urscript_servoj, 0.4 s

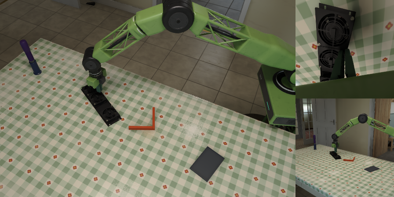R joints -5 61 68 0 51 -153, 1071 83 25, 0 0 -100, -39 -92 0, 5. Torso joints 605. Base. Camera 717 953 1084, 6 -62 -78, -100 -10 0
servoj([-0.0819, 1.0646, 1.1837, -0.0031, 0.8890, -2.6640])
rq_move(242)
set_torso([0.605])
set_base([0.000, 0.000, 0.0000])

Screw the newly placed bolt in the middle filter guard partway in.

rq_move(255)
